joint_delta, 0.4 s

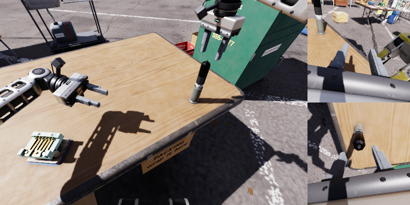R joints 97 29 -86 62 -88 100 -90, 566 -208 259, 0 -1 -100, 83 55 0, 56. L joints 41 50 -46 78 141 -87 87, 420 179 175, -25 -95 -18, -97 26 -1, 45. Torso joints 388. Base. Head 0 49. Camera 118 0 498, 66 0 -75, 0 -100 0

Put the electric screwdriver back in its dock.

R503498501499502504501500 B500500500
